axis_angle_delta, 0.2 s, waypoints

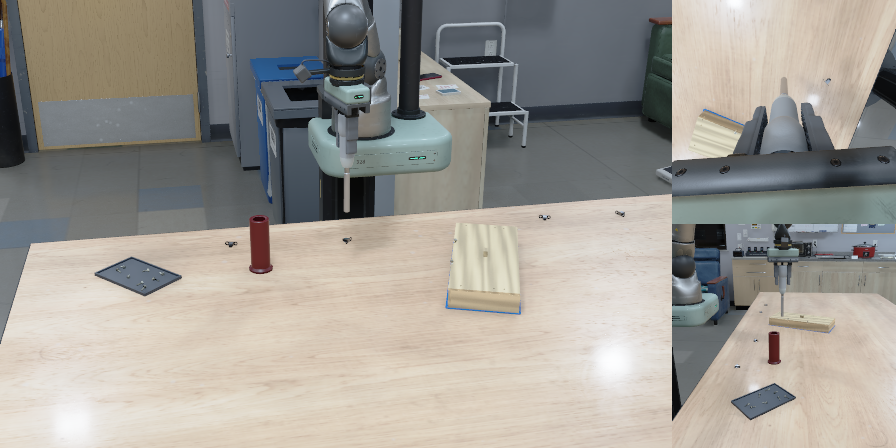R 484 -130 259, 0 0 -100, -98 -20 0, 35. Base. Camera 2038 -454 771, -90 18 -39, 19 98 0

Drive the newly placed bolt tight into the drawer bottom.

position: 1.2 5.9 -1.0; rotation: 0.01 -0.02 1.00 16.8; gripper: 0.0
